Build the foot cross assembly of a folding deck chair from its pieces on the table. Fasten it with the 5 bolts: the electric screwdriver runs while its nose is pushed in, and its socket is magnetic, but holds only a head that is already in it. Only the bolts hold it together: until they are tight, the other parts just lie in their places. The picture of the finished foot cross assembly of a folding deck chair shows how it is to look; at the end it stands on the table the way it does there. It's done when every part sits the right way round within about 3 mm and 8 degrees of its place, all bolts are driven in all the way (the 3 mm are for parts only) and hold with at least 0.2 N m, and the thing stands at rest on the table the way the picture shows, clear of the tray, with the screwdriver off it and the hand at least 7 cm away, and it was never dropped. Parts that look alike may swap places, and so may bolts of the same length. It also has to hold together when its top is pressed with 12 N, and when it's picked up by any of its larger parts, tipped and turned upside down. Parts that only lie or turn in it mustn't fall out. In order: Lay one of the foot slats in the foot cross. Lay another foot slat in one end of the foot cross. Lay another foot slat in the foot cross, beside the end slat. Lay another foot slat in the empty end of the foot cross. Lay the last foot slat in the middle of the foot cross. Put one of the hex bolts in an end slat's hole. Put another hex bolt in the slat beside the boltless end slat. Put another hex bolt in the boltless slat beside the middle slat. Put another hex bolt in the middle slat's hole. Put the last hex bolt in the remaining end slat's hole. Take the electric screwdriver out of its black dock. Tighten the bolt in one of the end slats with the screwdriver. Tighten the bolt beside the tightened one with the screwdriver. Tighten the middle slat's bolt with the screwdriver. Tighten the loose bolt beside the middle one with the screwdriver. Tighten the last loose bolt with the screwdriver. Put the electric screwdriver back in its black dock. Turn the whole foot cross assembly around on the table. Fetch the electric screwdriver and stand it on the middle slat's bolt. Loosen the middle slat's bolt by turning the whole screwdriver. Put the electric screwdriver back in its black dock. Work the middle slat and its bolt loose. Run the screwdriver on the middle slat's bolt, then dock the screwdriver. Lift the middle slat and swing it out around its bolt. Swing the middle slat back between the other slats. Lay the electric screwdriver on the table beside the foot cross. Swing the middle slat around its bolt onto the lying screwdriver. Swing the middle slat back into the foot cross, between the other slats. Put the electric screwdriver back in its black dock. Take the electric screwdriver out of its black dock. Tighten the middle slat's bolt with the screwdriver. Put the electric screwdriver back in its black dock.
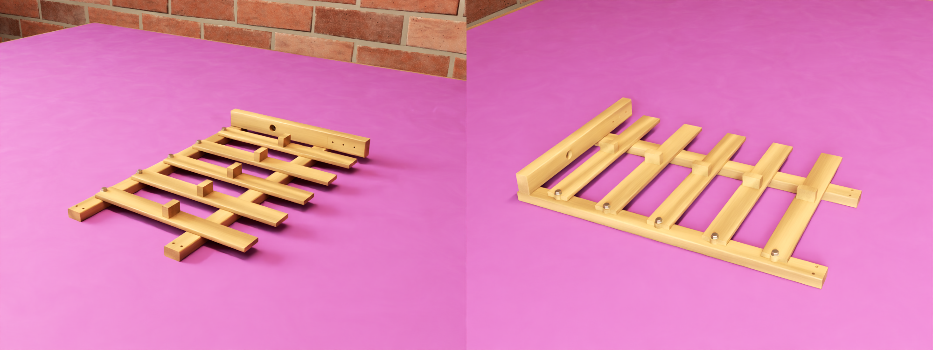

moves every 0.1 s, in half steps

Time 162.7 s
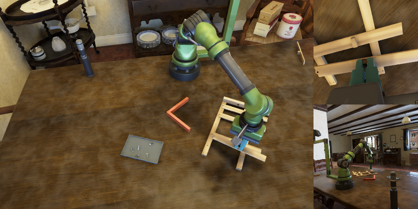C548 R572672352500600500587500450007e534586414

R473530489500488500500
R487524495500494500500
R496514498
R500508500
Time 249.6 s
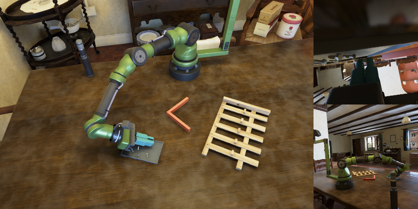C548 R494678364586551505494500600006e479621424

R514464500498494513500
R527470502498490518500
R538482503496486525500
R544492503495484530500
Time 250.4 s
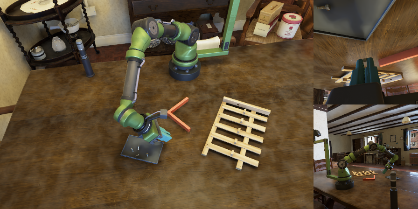C548 R511673365557581515472502596006e492593425

R547500500488482531500
R545500499488484531500
R544500500486484529500
R542498501485482528500
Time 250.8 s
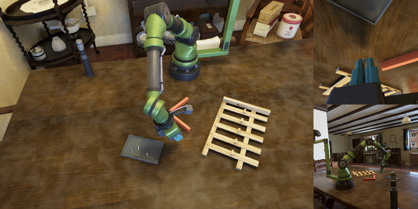C548 R520673365537592512461504592006e503582426

R544498500483482529500
R545498499482482528500
R544496497481480526500
R545496496481482526500
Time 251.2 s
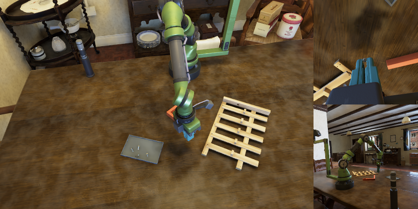C548 R531672365513599501445506583006e514574429

R547494495481482526500
R550494495479482525500
R548496496476482525500
R547496495477482522500
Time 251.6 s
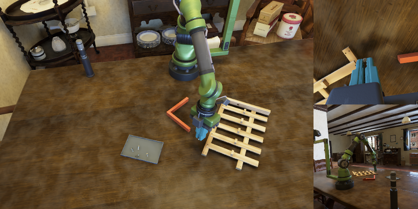C548 R541672364494599485432508573006e527568432

R544496494478482520500
R537506496481484518500
R530518497484488512500
R520524498490492507500e520506492
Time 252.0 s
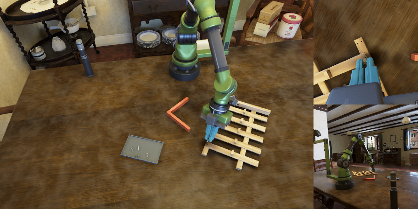C548 R549674363486594470424509564006e537566433

R510522499496496504500
R503516500
R500512500
R499506499
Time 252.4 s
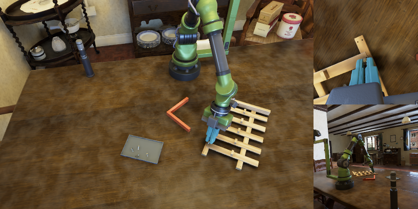C548 R550677363485594469423508564006e539568431

hold
hold
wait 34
R500502500
hold
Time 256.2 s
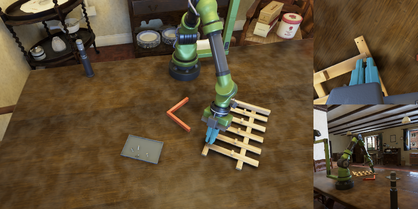C548 R550677362485594469423508564006e538568431

R499504501
R499506501
R500508500
R500508500
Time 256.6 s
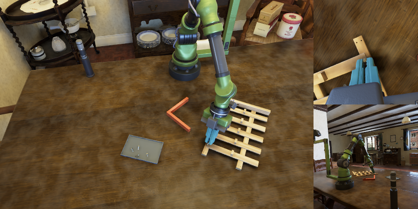C548 R549679362485594469423508564006e539568431

R500506500
R500504500
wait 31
R500500500500500500514
R500500500500500500509
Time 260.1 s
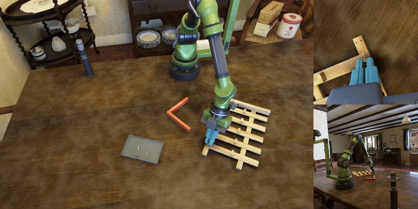C548 R549679362485594469423508564006e539569430

hold
hold
hold
hold
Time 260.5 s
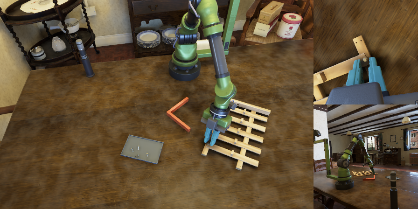C548 R549679362485594469423508564015e539569430

hold
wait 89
R500496500
R497488500499500501500
R486474497497502503500
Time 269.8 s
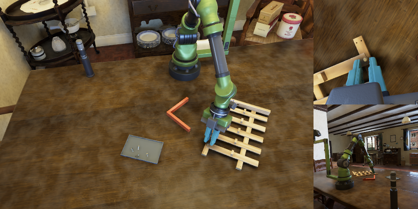C548 R549678362485594469423508564015e539568431

R472462493497506506500
R448462491493510510500
R428468488488512514496
R411480484487514518500
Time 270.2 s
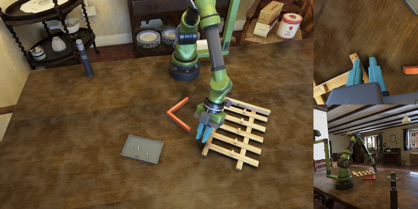C548 R538670360476591465427507568015e538565435

R397488481487518521500
R394490484485518522506e503506492
R394490484485518522500
R394490486485518522500
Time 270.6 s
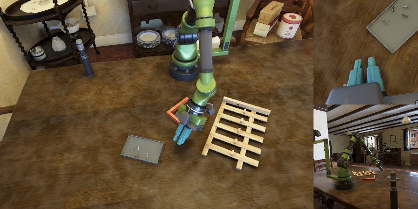C548 R515668357457581460436504577011e539566434

R397490486486518524500
R399498485488520522500
R400506481488518522500
R409516484489516521500
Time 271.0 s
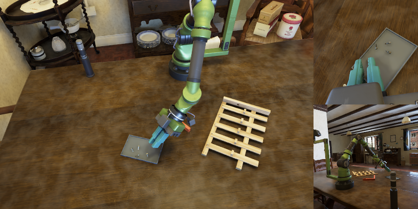C548 R492668353439568461447501585011e541571427

R421524489492514518500
R442524494494510514500
R463520496495508510500
R483514497
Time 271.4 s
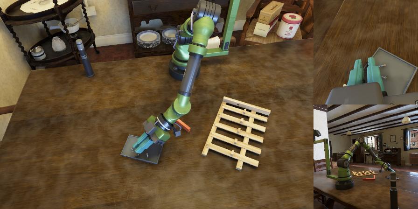C548 R479672351428559463455500589011e542580419

R494508500
R500504500
hold
hold
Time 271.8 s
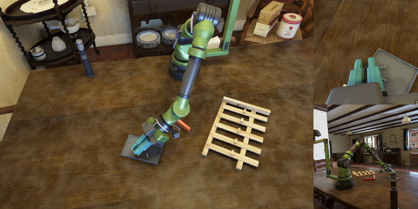C548 R478673351428559463455500589011e542581418

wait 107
R500502500
R500506500500498500500
R501510501
R501512501500496500500
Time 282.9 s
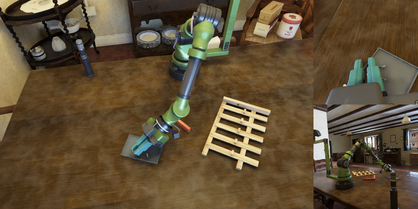C548 R478675351428559463454500589011e542581418

R501514499
R501516499500498500500
R501516499
R500514500
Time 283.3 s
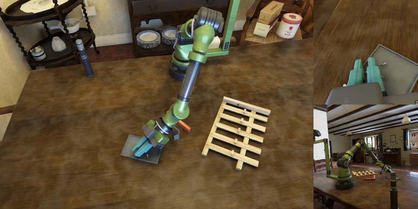C548 R479678351429559462452500588011e543583416

R499510499
R499508499
hold
hold
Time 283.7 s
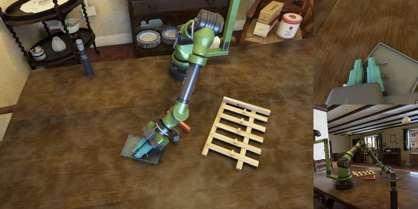C548 R478680351429559461452500588011e543585415

R499500501
hold
R499500501
R500502500
R501504501
R501504501
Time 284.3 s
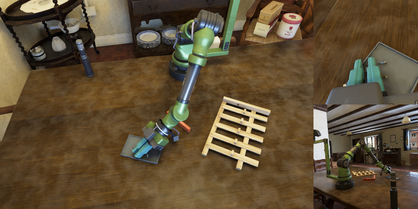C548 R478680352429559461452500588011e543585415

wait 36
R500502500500500500489
hold
hold
hold
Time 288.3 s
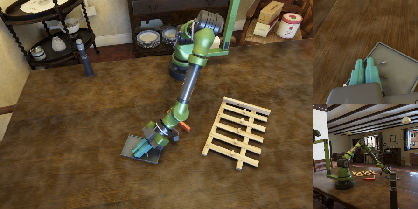C548 R478681352429559461453500588007e543585415

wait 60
R500498500
R500492500
R507476504503502497500
R515462510504504493500
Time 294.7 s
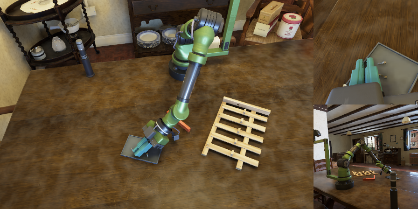C548 R479678352429560462453500588006e543583416

R528460518506508489500
R539466530509512483500
R551476534511516476500
R558486536512518472500
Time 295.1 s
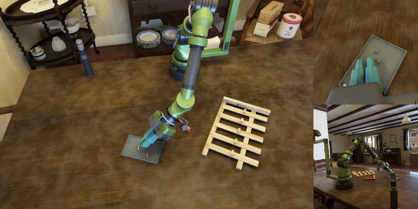C548 R487671358435570472461500592006e539573425

R564496539514518471500
R565500540512518469500
R567502539511520471500
R568502538510520469500
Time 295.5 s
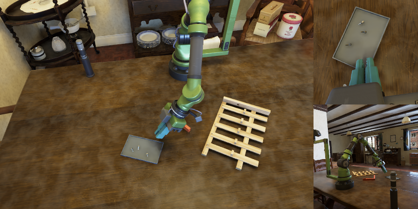C548 R502670366449585487474499596006e536568431

R568502538510520469500
R567502539508518468500
R568502538507518469500e481486521
R568502538505520470500
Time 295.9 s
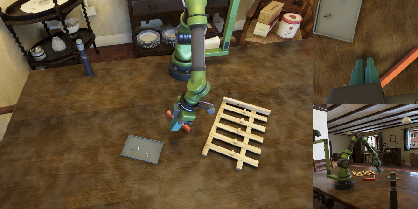C548 R517670375470595498487498599006e533565435

R567500539504520469500
R568498538503518468500
R568496535503518468500
R570496534501518469500
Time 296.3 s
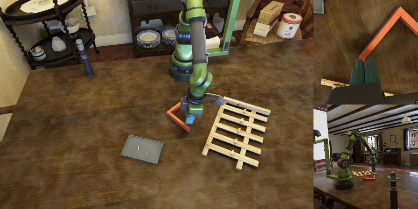C548 R531670382490600502500498600006e531562441

R567498533500518467500
R567496533498518469500
R567496533498518469500
R567496533497518467500
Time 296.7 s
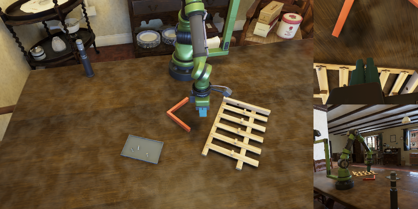C548 R548669390518598501514497599006e529559446

R565504532495516469500
R563516532495514472500
R551524526495514477500
R538530517496512481500
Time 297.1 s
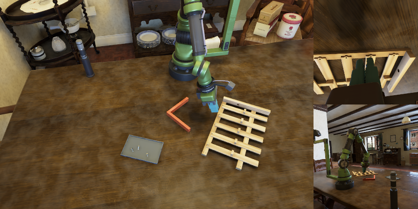C548 R561672397537593494525496597006e528558449

R524528511498506489500
R511522506499502496500e479512481
R503516503
R500510500
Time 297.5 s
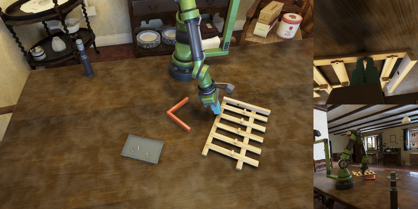C548 R564677399542590492528496596006e524561444

R500504500499500499500
R500502500
hold
hold
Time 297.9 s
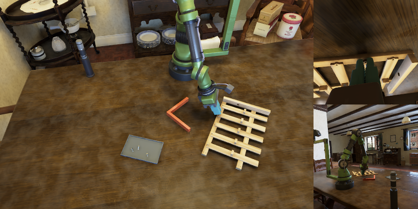C548 R564678399543590491528496596006e523561444

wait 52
R500502500
R499506501
R499506501
R500506500
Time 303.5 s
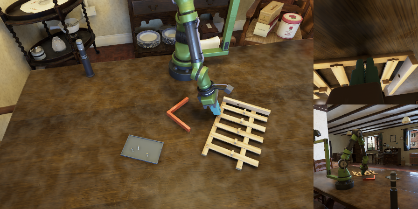C548 R564678399543590491528496596006e522562443

R500506500
R500506500
R500504500
R500502500
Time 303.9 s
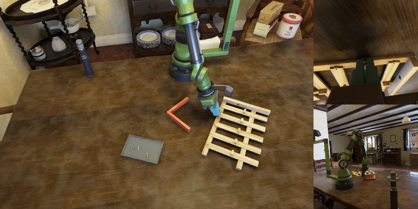C548 R564680399543590491528496596006e522562442

hold
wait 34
R500500500500500500515
R500500500500500500509
hold
